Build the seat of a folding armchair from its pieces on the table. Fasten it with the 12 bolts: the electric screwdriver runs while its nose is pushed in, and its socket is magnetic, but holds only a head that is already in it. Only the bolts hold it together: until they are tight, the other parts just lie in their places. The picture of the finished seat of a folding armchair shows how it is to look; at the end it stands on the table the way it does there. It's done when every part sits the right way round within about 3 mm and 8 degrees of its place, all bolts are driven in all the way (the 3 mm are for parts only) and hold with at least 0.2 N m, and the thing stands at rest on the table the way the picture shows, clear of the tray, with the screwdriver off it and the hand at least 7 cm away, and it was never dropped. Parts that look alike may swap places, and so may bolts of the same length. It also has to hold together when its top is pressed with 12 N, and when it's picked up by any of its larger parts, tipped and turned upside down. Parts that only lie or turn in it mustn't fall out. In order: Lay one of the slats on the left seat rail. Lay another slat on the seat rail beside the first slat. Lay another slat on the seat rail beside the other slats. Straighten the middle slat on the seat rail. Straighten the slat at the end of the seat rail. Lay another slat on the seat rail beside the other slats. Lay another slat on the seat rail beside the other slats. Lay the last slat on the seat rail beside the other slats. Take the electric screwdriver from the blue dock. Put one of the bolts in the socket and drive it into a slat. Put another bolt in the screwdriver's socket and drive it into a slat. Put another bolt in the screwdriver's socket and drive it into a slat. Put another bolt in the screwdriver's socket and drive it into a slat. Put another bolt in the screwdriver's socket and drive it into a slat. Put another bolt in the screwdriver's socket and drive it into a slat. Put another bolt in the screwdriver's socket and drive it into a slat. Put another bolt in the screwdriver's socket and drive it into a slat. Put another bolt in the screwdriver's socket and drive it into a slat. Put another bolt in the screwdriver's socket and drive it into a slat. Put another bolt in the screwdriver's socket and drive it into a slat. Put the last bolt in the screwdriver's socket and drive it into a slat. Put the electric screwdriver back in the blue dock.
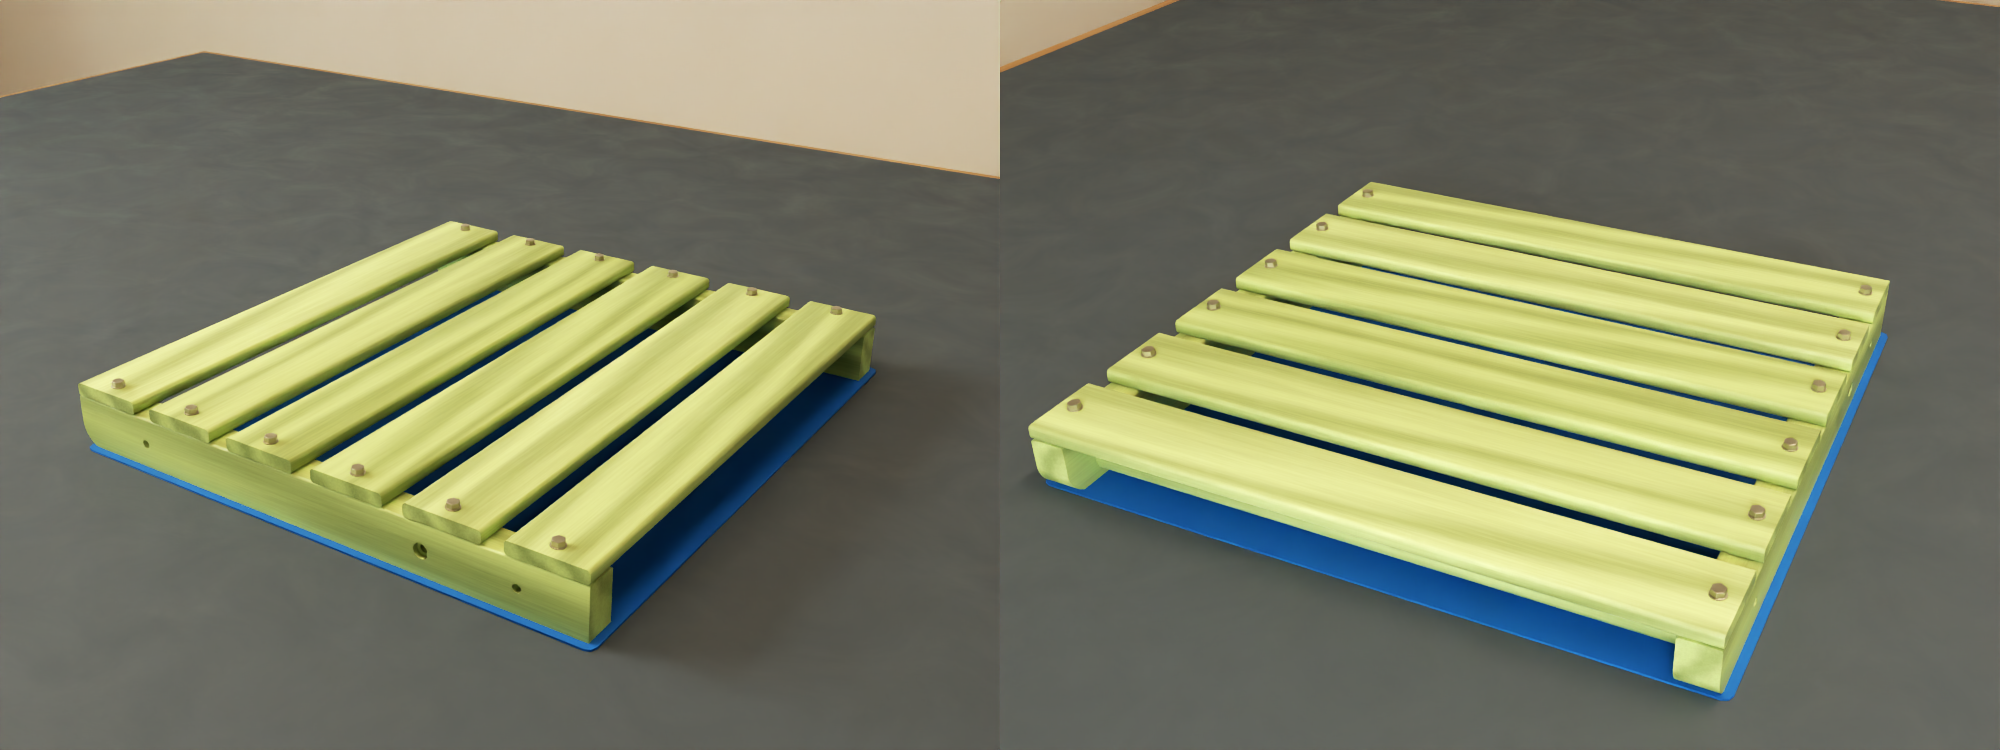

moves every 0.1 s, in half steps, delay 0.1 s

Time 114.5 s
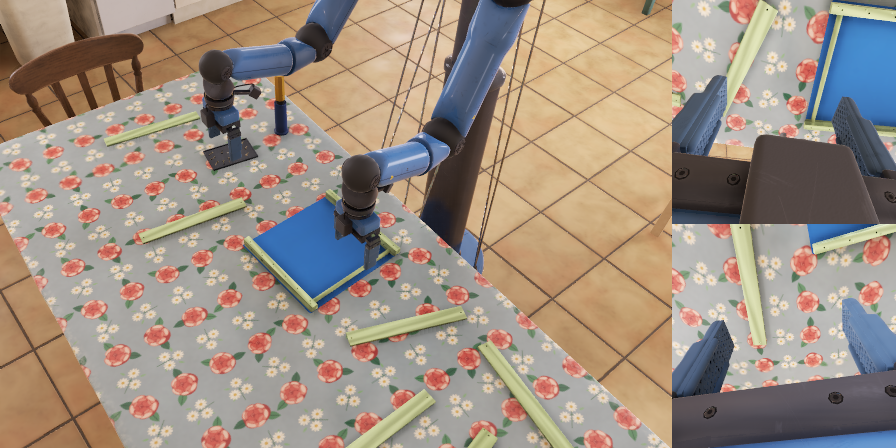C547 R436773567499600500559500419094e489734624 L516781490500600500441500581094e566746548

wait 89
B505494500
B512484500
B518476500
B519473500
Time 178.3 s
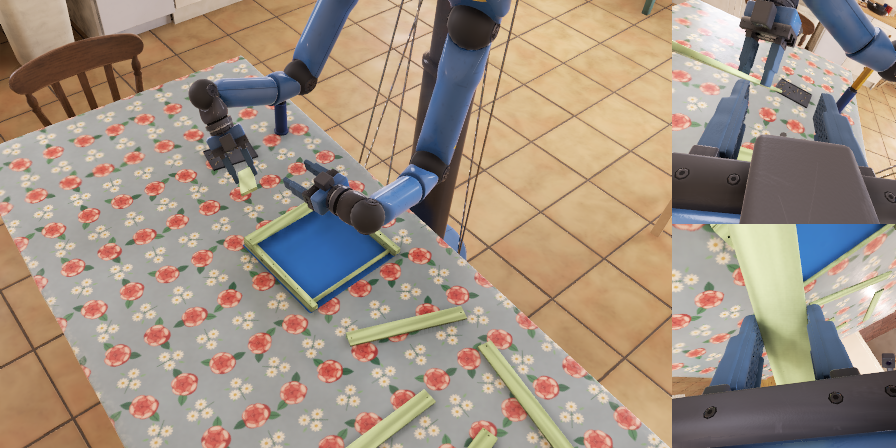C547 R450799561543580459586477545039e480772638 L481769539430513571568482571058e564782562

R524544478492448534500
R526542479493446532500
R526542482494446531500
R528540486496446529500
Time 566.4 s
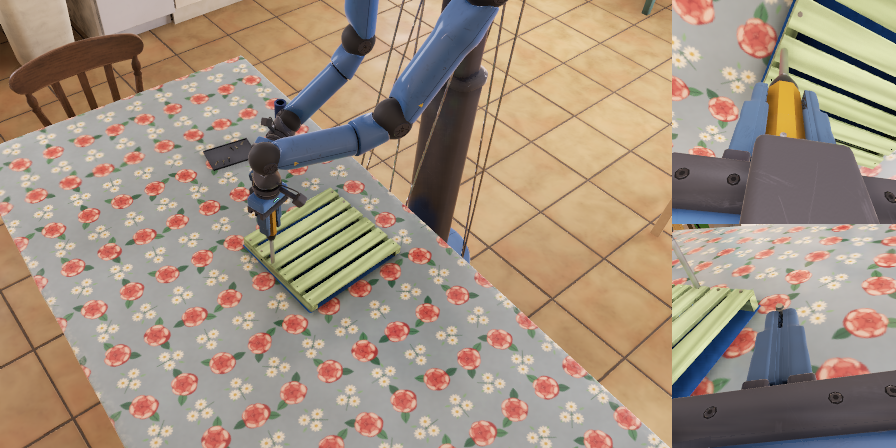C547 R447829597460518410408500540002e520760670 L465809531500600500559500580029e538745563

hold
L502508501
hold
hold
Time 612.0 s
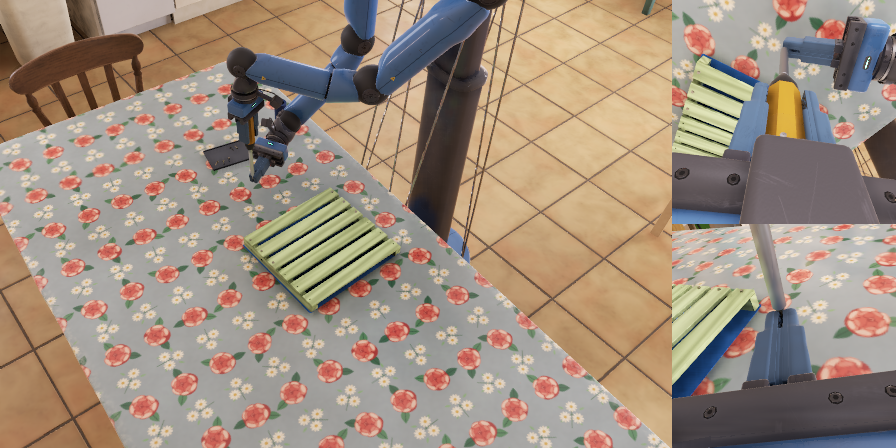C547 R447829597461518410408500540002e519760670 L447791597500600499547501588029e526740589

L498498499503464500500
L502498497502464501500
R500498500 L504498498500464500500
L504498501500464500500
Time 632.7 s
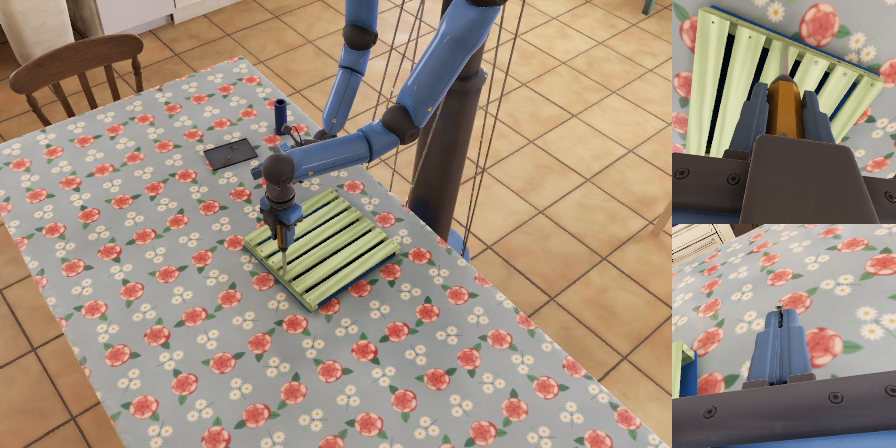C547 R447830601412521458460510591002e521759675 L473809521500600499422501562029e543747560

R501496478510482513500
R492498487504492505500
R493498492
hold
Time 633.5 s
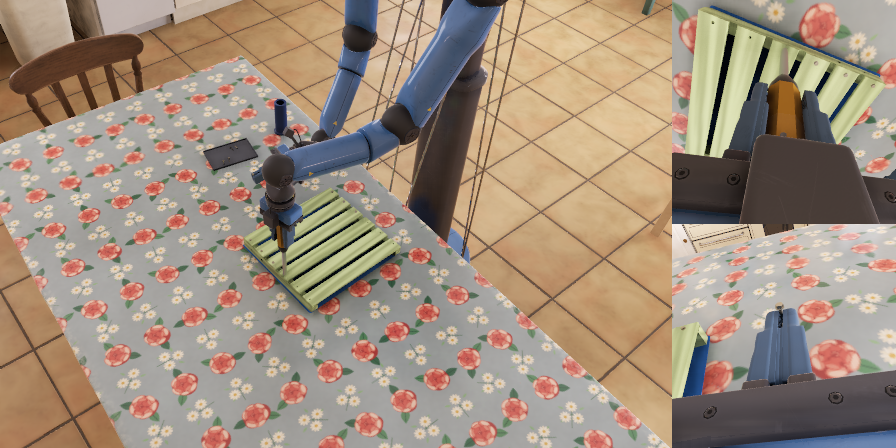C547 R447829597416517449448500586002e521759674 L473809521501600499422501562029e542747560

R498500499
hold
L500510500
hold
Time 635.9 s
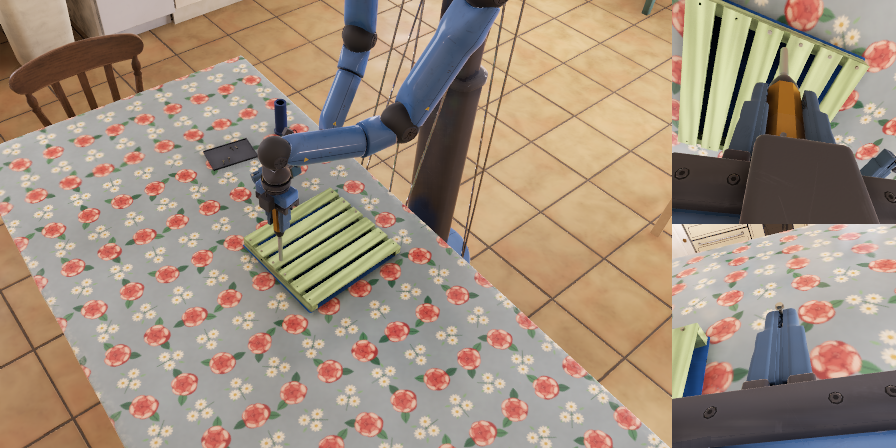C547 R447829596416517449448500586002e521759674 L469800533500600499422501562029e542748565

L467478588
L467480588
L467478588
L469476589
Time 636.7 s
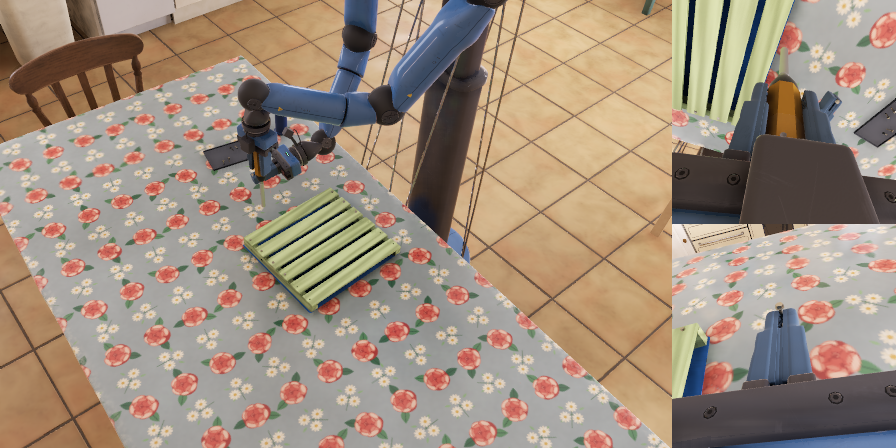C547 R447829596416517449448500586002e521759674 L455791572501600499422501562029e533745579

L470474587
L469478584
L470480580
L477486560
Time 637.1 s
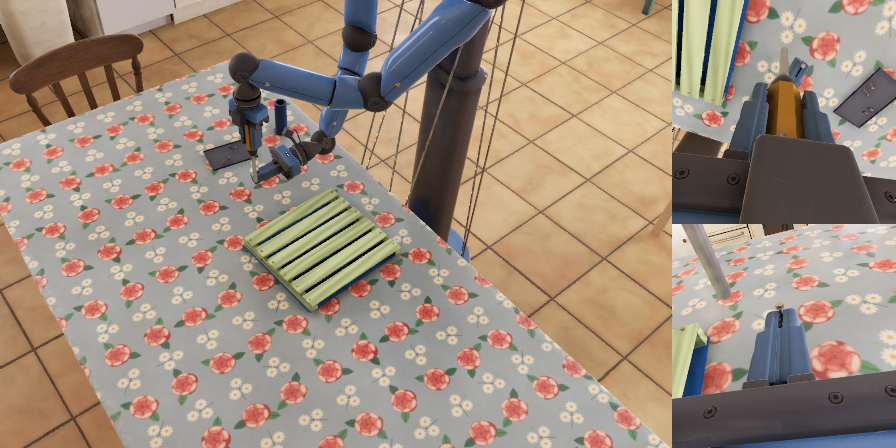C547 R447829596416517449448500586002e521759674 L449787589501600499422501562029e528742584

L486498535
L496506515
L498506506
L498502503
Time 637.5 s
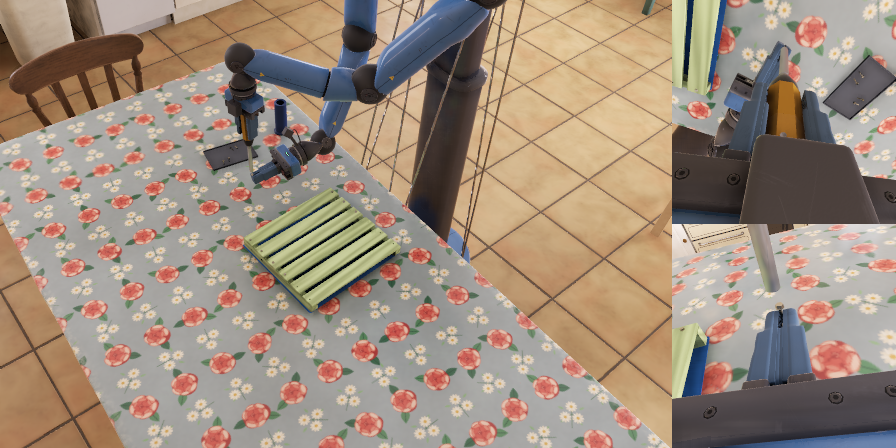C547 R447829596416517449448500586002e521759674 L446787596501600500422501562029e525739588

hold
hold
hold
hold
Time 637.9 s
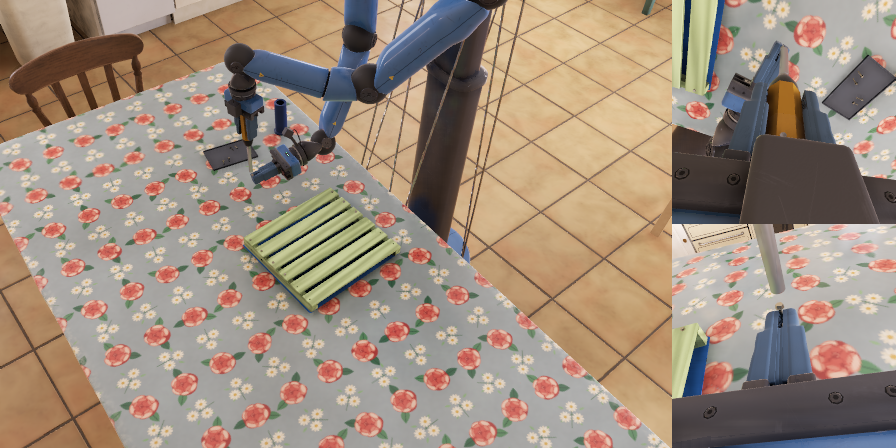C547 R447829596416517449448500586002e521759674 L446788596500600500422500562029e525739588

hold
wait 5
L502500501
L503504500
R500498500 L506508499
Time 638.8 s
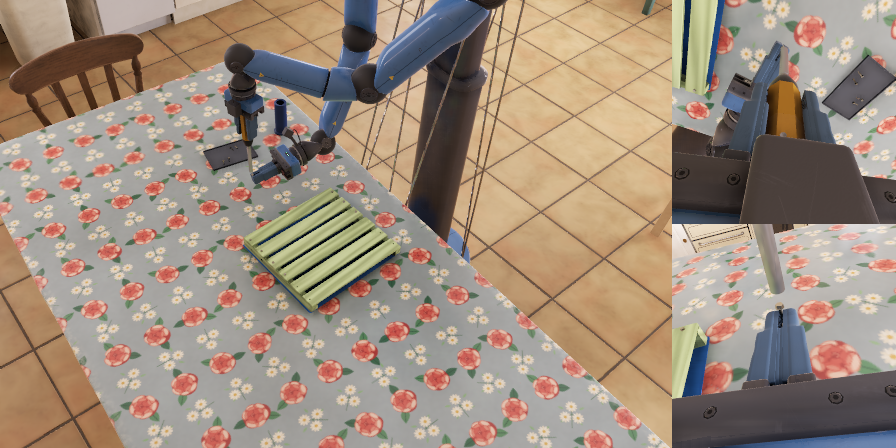C547 R447829596416517449448500586002e521759674 L446788596500600500422500562029e525739588

L504508501
L502506501
L502504501
L500502500
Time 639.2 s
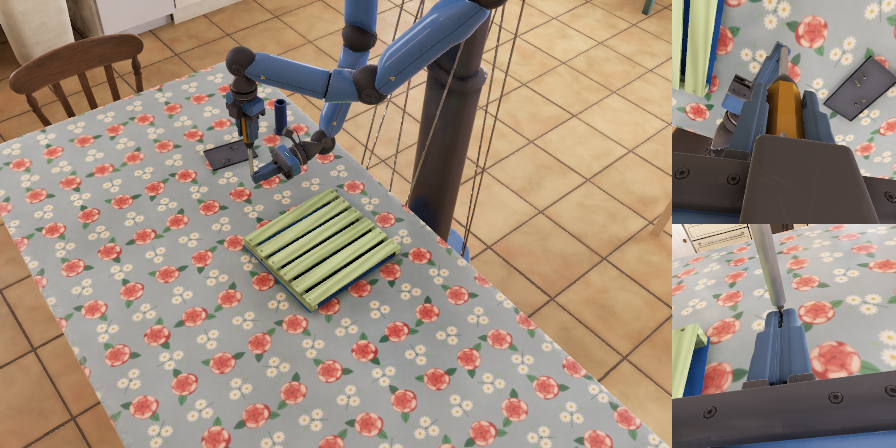C547 R447829596416517449448500586002e521759674 L447790596500600500422500562029e525740588

hold
L501500498500502500500
L502502501502516501500
L503502502500530500500
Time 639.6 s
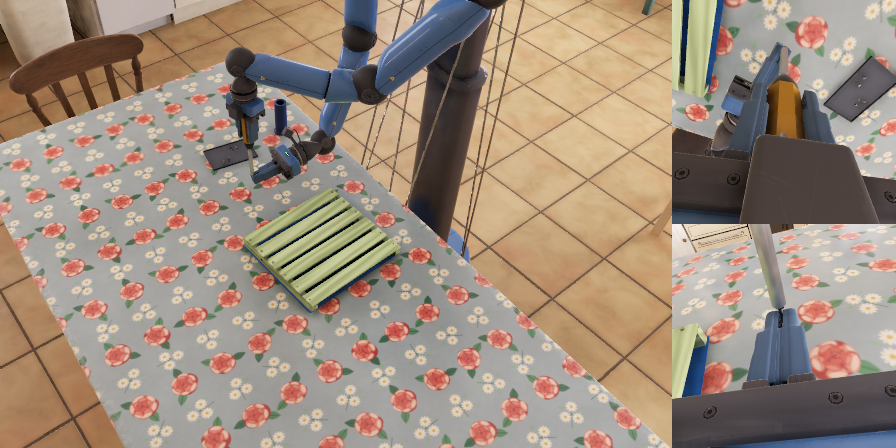C547 R447829596416518449448500586002e521759674 L447790596500600500423500564029e526740588

L500500503500536500500
L499500502500536500500
L498502499500536500500
L500502497502536501500
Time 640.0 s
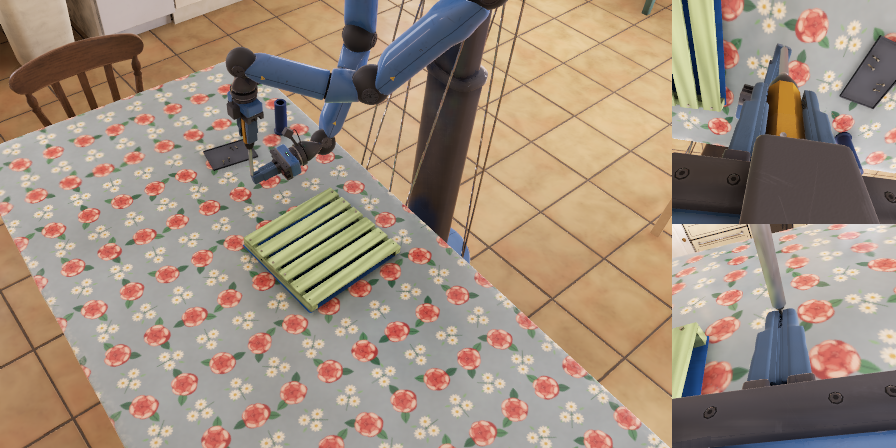C547 R447829596416518449448500586001e521759674 L447791596500600500440501580029e525739588

L504500498502536501500
L504500501500536500500
L502502504500536500500
L499502504500536500500
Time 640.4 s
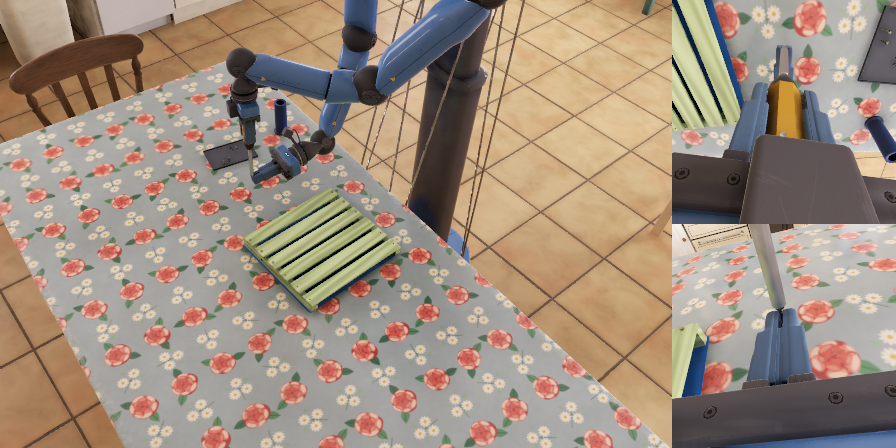C547 R447829596416518449448500586002e521759674 L447791596500600500465500594029e526740588

L499500502500536500500
L498500499501536498500
L498500499501536498500
L500500500500536500500
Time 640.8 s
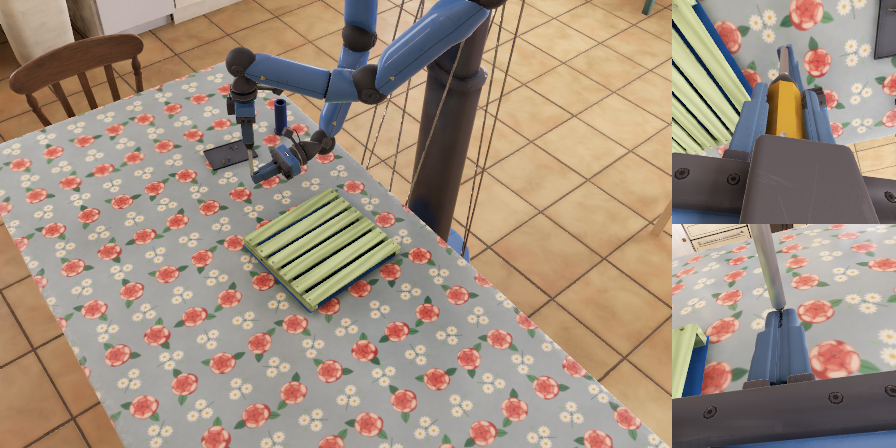C547 R447829596416518449448500586001e521759674 L446791596501600500496500600029e525739588

L502500501500536500500
L502500501500536500500
L502500501500536500500
L502500501500536500500
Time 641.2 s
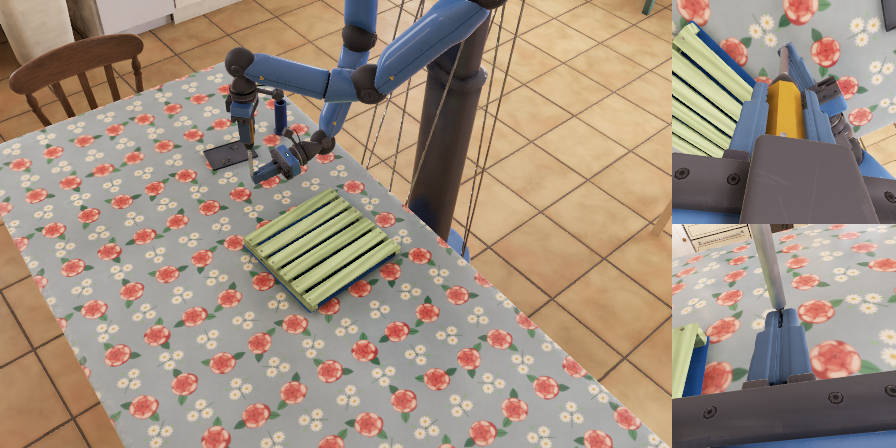C547 R447829596416518449448500586002e521759674 L446791596501600500524500597029e525739588

L503500500500534500500
L501500498500536500500
L501500498500536500500
L502500501500532500500
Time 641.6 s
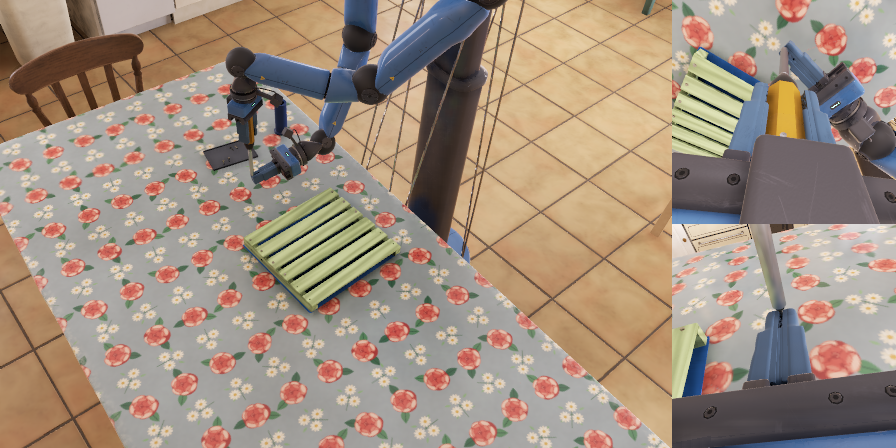C547 R447829596416518449448500586001e521759674 L447791596500600500546500589029e525739588

L502500501500520500500
hold
hold
hold
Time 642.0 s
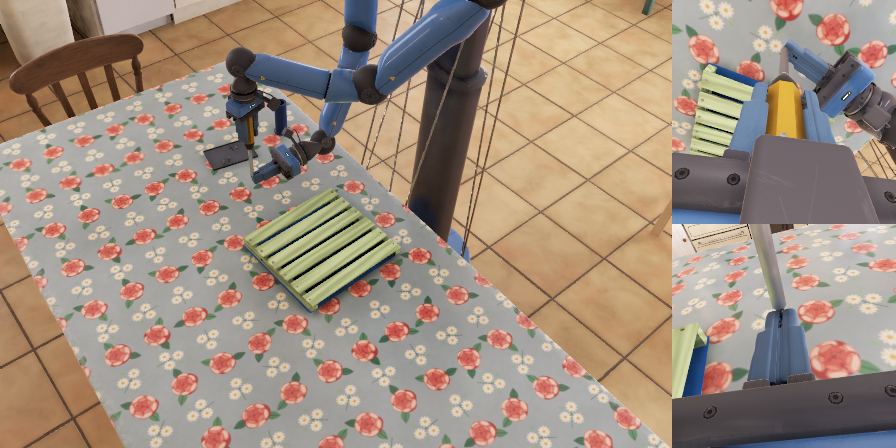C547 R447829596416518449448500586001e521759674 L447791596500600500560500580029e526740588

hold
hold
hold
hold
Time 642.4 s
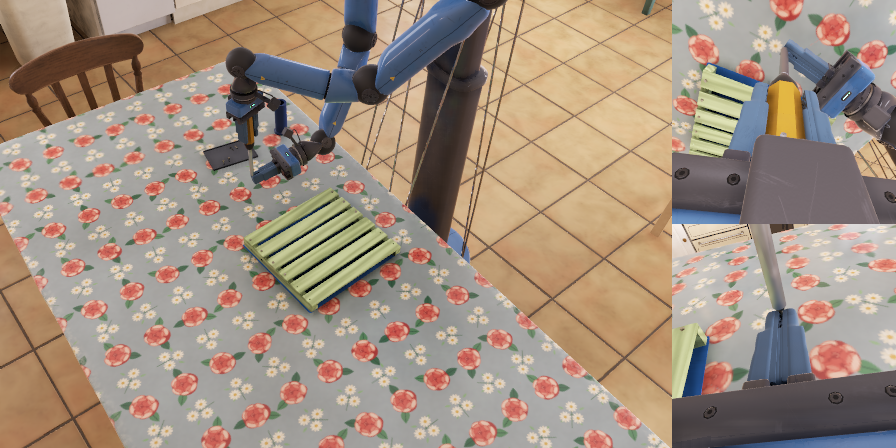C547 R447829596416518449448500586001e521759674 L447791596500600500560500580029e526740588

hold
L500496500
L500492500
L500488500
L498488499
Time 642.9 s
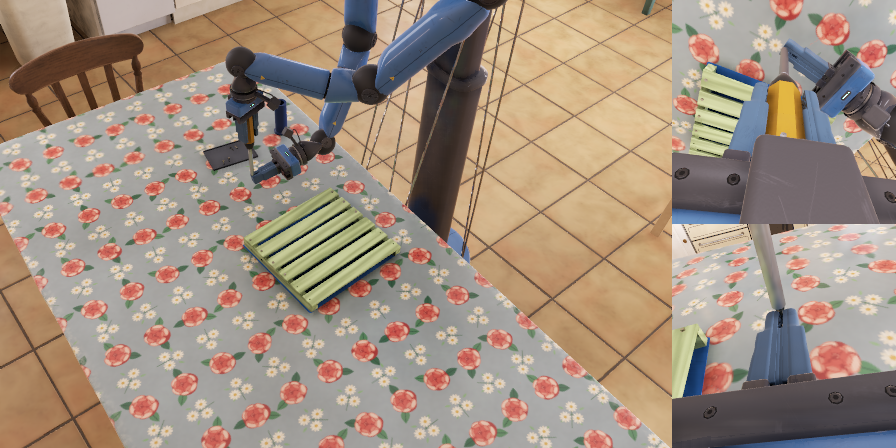C547 R447829596416517449448500586002e521759674 L447790596500600500559500580029e525739588

L498490499
L498492499
L498492499
hold
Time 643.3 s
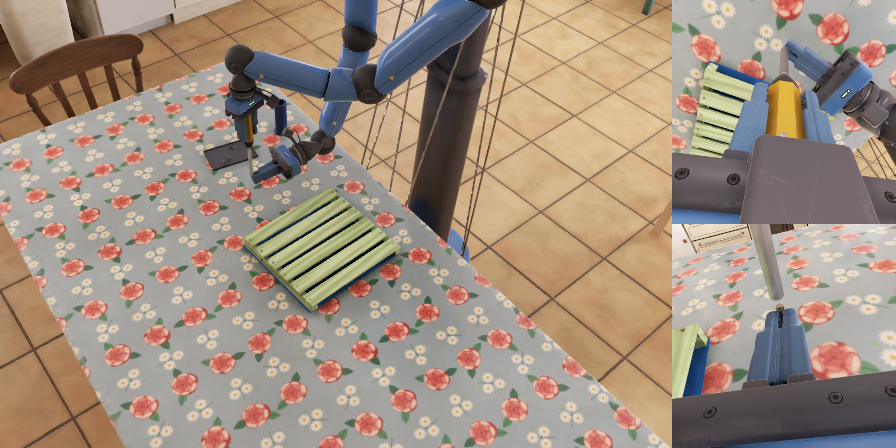C547 R447829596416517449448500586002e521759674 L446788596500600500559500580029e525739588

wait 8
L500498500
L503502500
L506506499
L506508499
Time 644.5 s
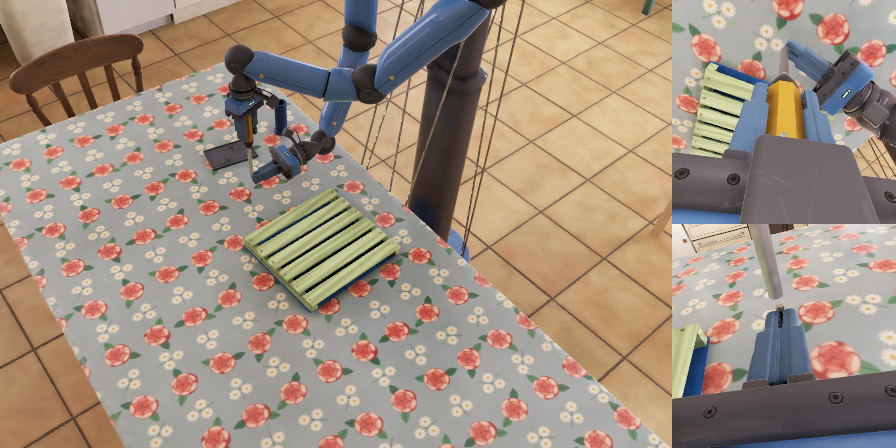C547 R447829596416517449448500586002e521759674 L447789596500600500559500580029e525739588

L503506500
L500504500
L499502502
L499500502
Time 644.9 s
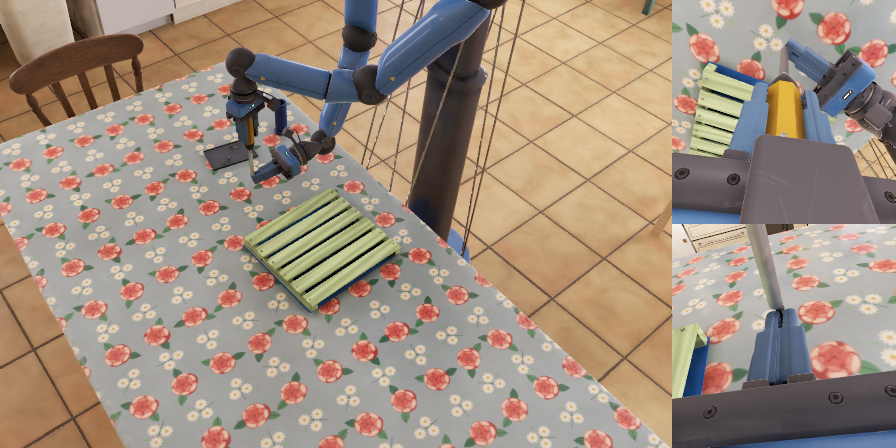C547 R447829596416517449448500586002e521759674 L447790596500600500559500580029e526740588

L502502501
hold
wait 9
L500498503
L499496504
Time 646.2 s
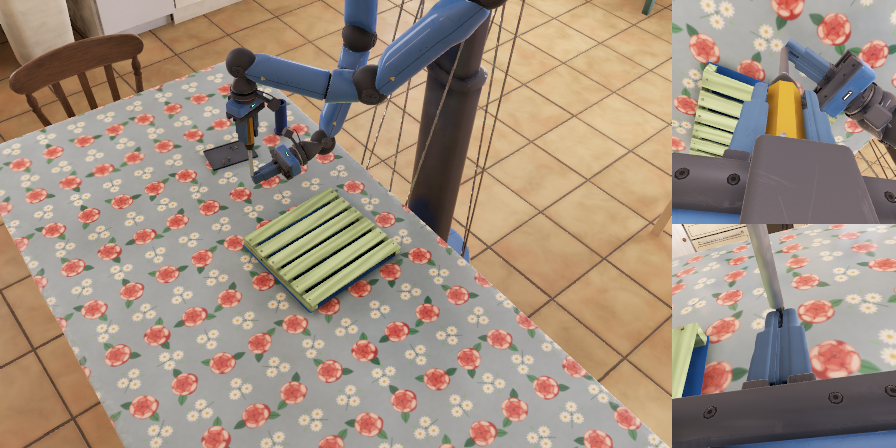C547 R447829596416518449448500586002e521759674 L447791596500600500559500580029e526740588

hold
hold
L500500500
L503500500500498500500
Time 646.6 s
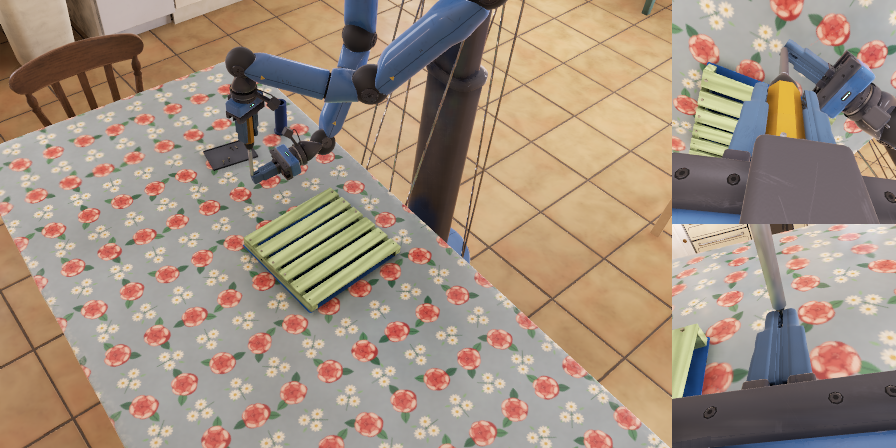C547 R447829596416517449448500586002e521759674 L447791596500600500559500580029e525739589

L502498501500486500500
L502500501500472500500
L500500500500464500500
L498500499500464500500
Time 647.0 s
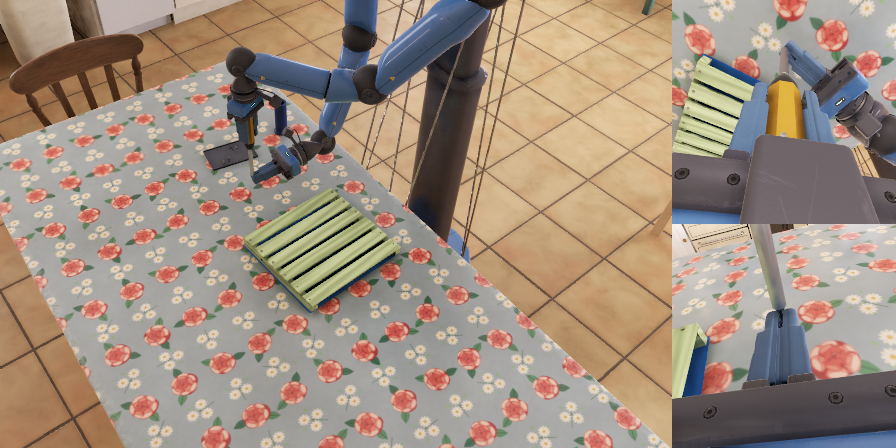C547 R447829596416518449448500586001e521759674 L447791596500600500544500590029e526740589

L500500497500464500500
L502500497500464500500
L503500500500464500500
L503500502500464500500
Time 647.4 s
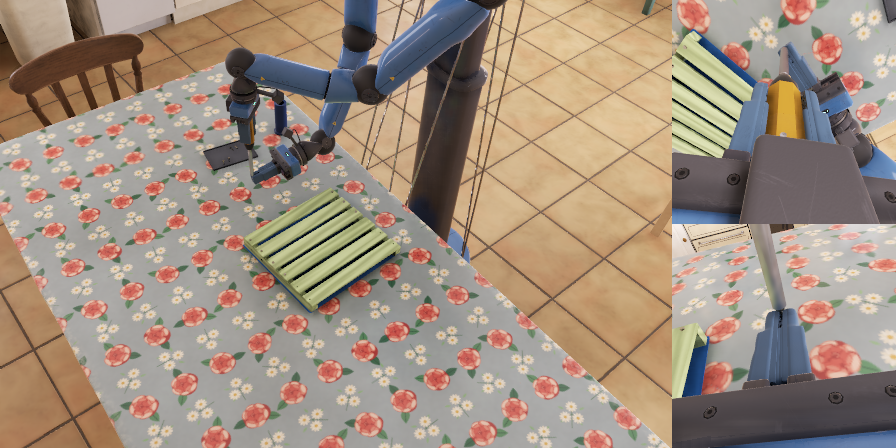C547 R447829596416518449448500586001e521759674 L447791596500600500521500598029e525740588

L500500503500464500500
L498500503500464500500
L499500502500464500500
L500500500500464500500
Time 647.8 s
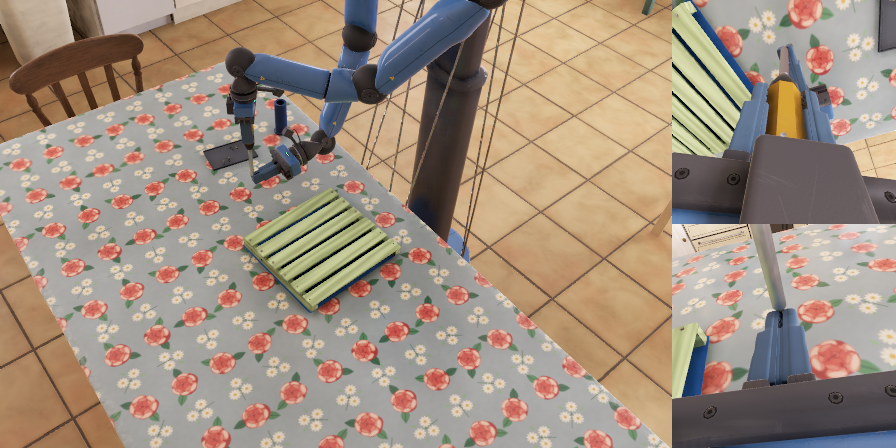C547 R447829596416518449448500586002e521759674 L446791597500600499489501599029e525739589

L501500498502464501500
L502500497502464501500
L503500500500464500500
L502500501500464500500
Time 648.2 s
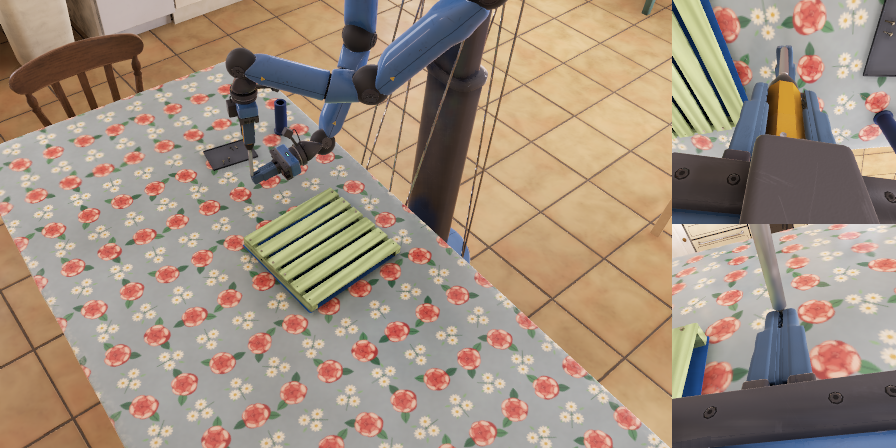C547 R447829596416518449448500586002e521759674 L447791596500600500462500593029e526740588

L502500501500464500500
L500498500500464500500
L501498498500466500500
L501498498500464500500
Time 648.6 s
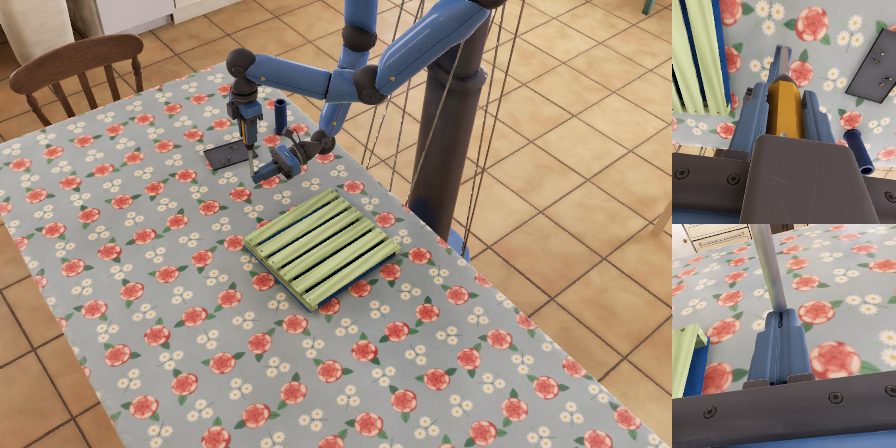C547 R447829596416517449448500586001e521759674 L447791596500600500441500581029e526740588

L501498498500464500500
L500496500500466500500
L500496500500478500500
hold
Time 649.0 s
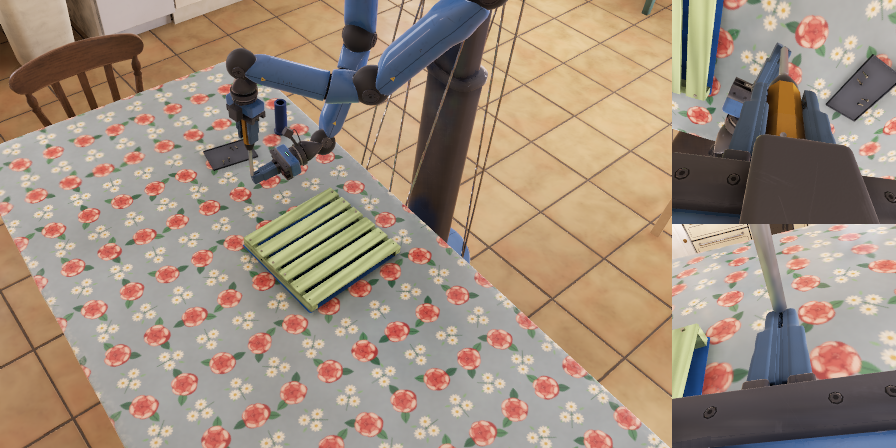C547 R447829596416517449448500586002e521759674 L447791596500600500422500562029e526740588

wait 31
R502500501500500500515
R502500501500500500508
hold
hold
hold
hold
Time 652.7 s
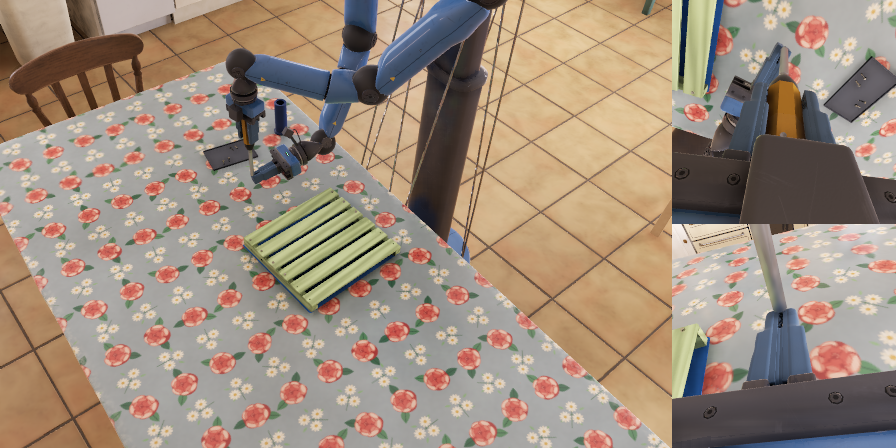C547 R447829596416517449448500586002e521759674 L447791596501600500422500562029e526740588

R500500500
hold
hold
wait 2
R510500507
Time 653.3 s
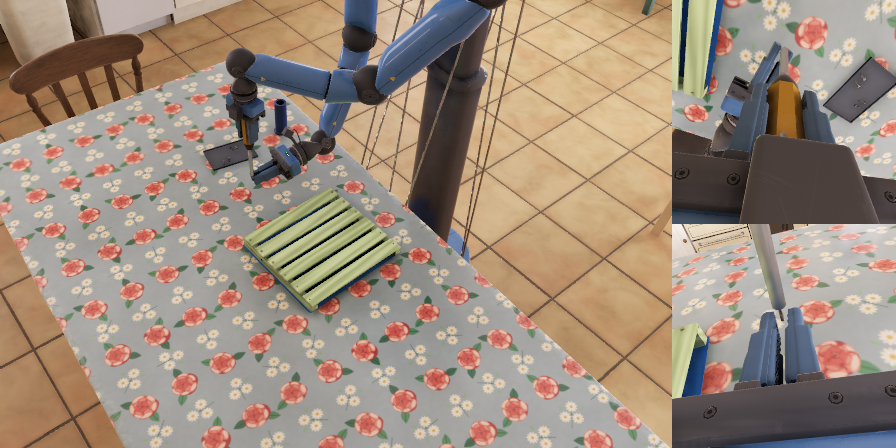C547 R447829596416517449448500586010e521759674 L447791596500600500422500562029e526740588

R524502518
R513482530500506500500 L515500496
R483448540500514500500 L537502490
R465428546500516500500 L564504481
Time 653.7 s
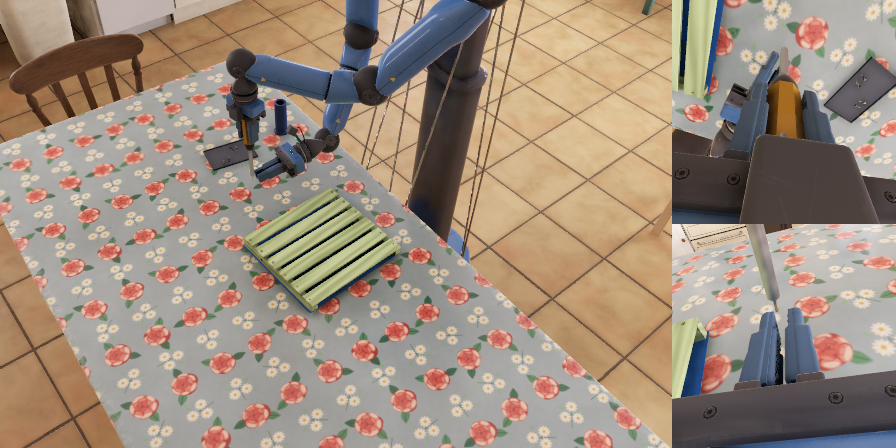C547 R449826601414518452451500587010e524759681 L449791595500600500422500562029e529742588

R460424550500518500500 L587506470
R466434542500516500500 L598510466
R477452528502512501500 L598512466
R489474514 L597512467
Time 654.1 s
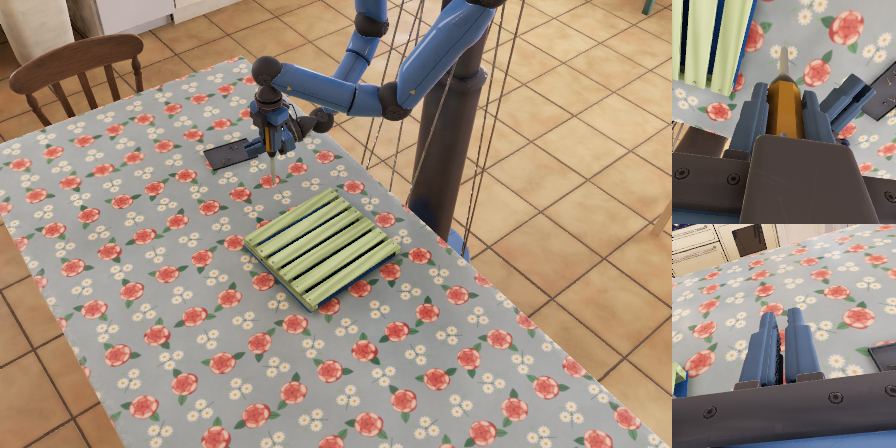C547 R441811611409518462462500592010e531757688 L468793589500600500422500562029e548753584

R496492505499502502500 L598512469
R499498502 L601514468
L601514468
L600512467
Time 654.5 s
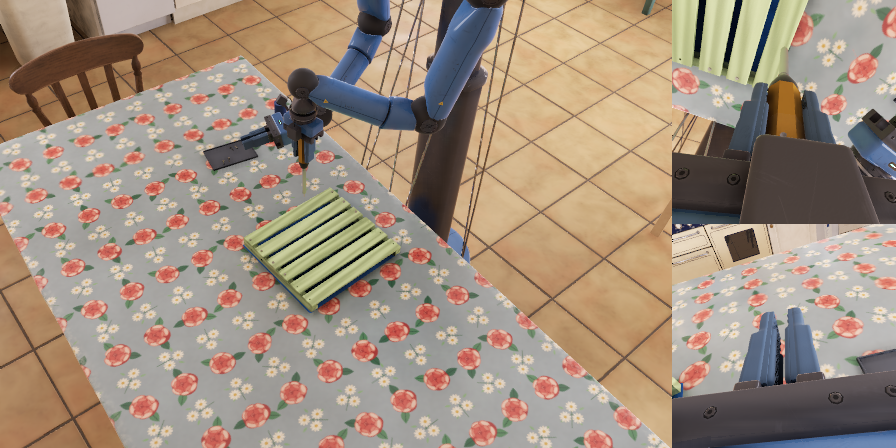C547 R440809612408517464463500593010e532757689 L487796583500600500422500562029e564758583

L600510470
L599510471
L597512470
L594512471
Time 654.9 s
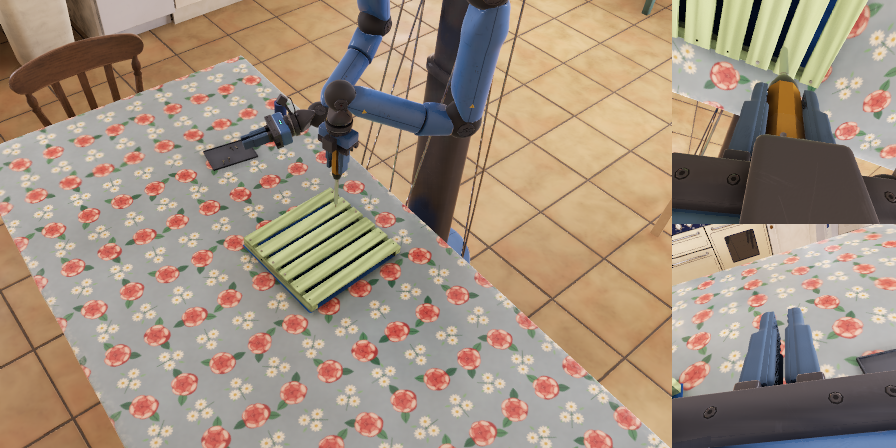C547 R440809612408517464463500593010e532757689 L512799575500600500422500562029e591759584

L588510473
L563510479
L530514490
L511512496
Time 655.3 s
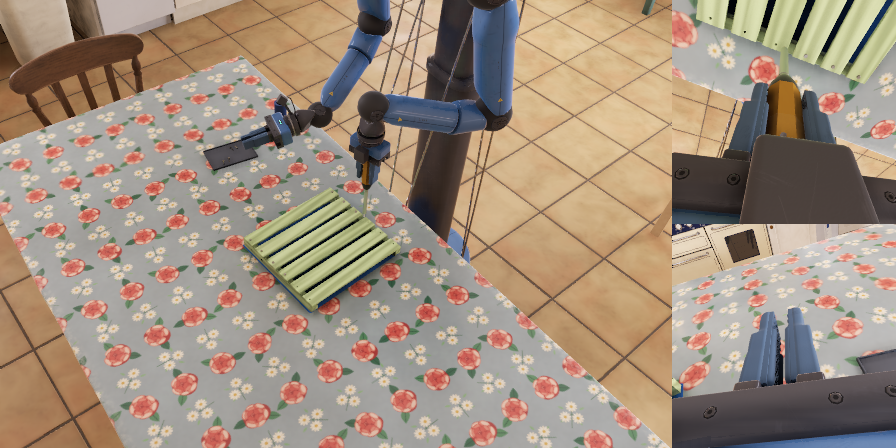C547 R440809612408517464463500593010e532757689 L527801570500600500422500562029e604757588

L502506497
L501502498
hold
R500498500 L503500500
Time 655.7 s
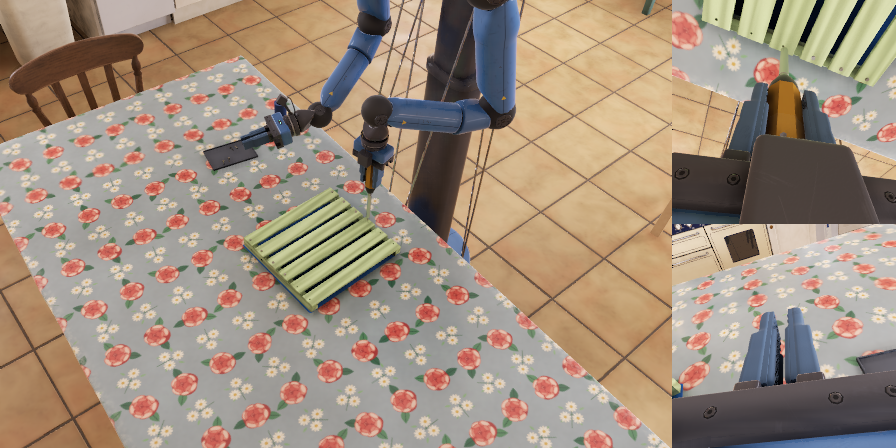C547 R440809612408517464463500593010e532757689 L529804569500600500422500562029e605756589

hold
hold
hold
hold
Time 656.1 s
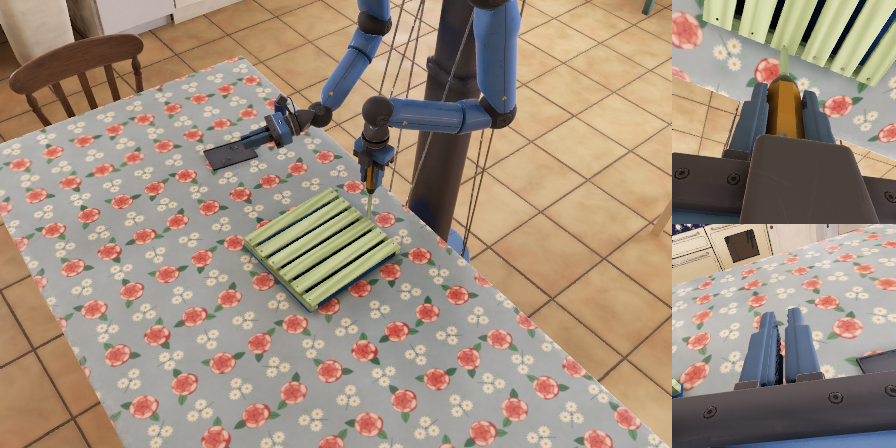C547 R440809612408517464463500593010e532757689 L529804569500600500422500562029e605756589

hold
hold
hold
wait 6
R499502502500502497500
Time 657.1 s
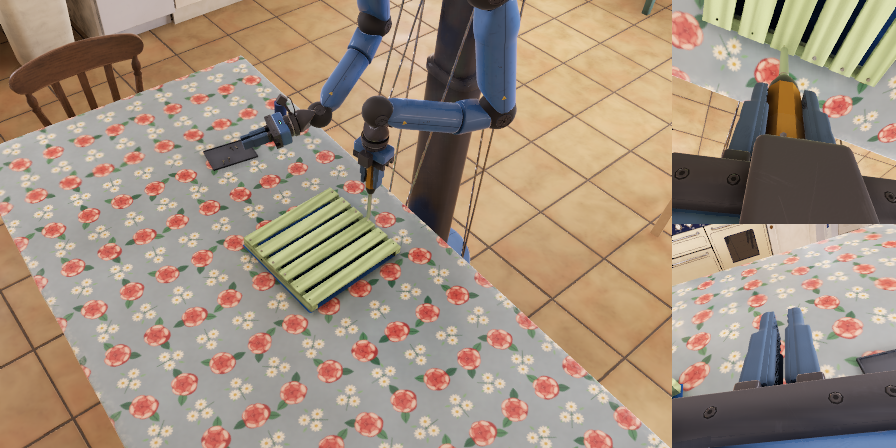C547 R440809612408517464463500593010e532757689 L529804569500600500422500562029e605756589

R494508508494510488500 L500500500
R488516513488516476500 L500502500
R481526518484524465500 L500504500
R480530523480530457500 L500504500
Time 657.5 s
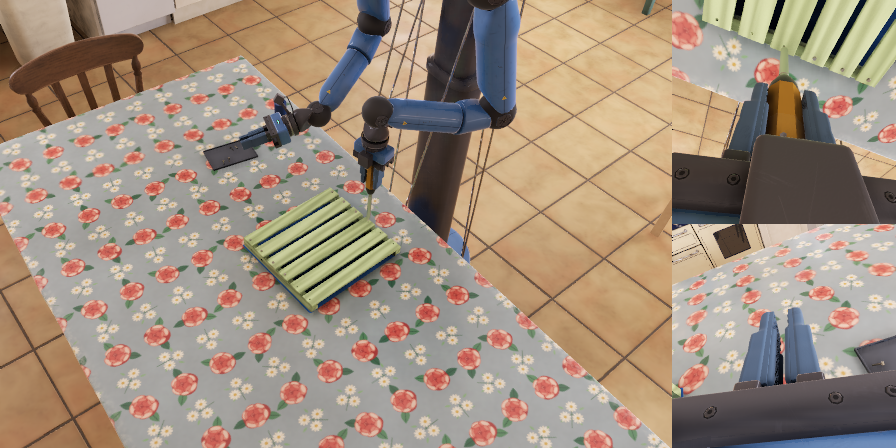C547 R438812614408527471472510596010e531757687 L529804569500600500422500562029e605756589

R479534524476532452500 L500504500
R479534524474532451500 L500506500
R480532523477532450500 L498506499
R483532522477532450500
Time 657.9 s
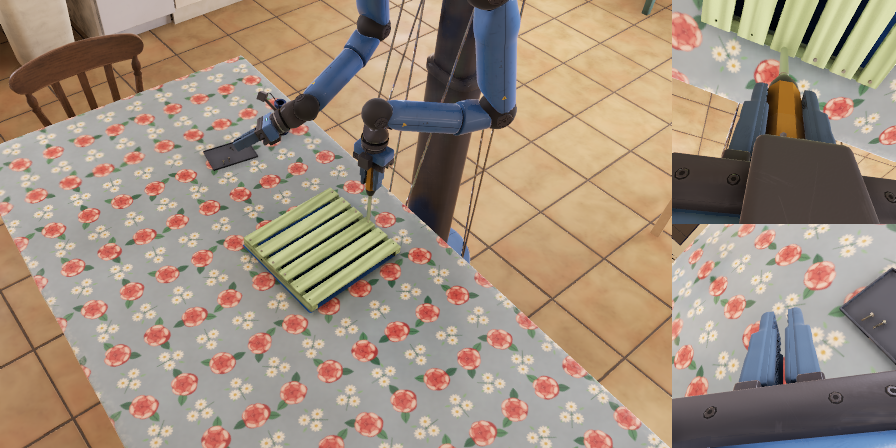C547 R433819620417554485504532595010e531758682 L529806569500600500422500562029e605756589

R486530519474532451500 L500498500
R488528519476532449500 L503498500
R487528518476532449500 L500500503
R484528518474532451500 L498500503
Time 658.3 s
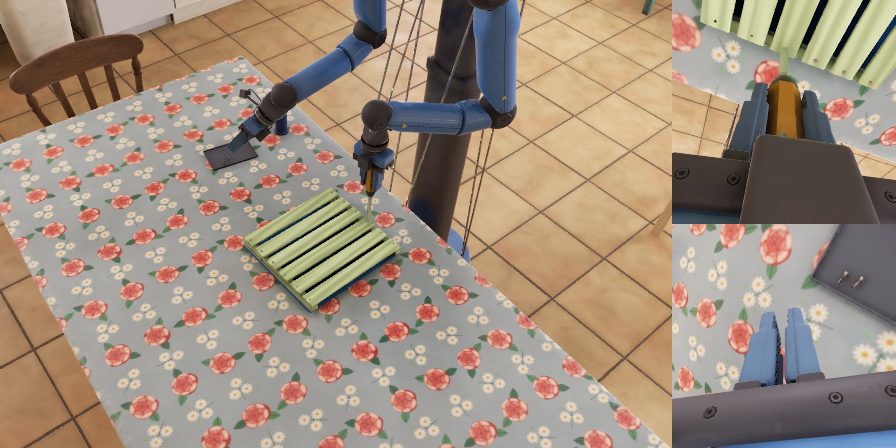C547 R429825624440579490540540582010e525759674 L529806569500600500422500562029e606756589

R484528518476534452500 L497498500
R484526518477532450500 L497496498
R484524518477532450500 L501498498
R485524516477532450500 L504498501
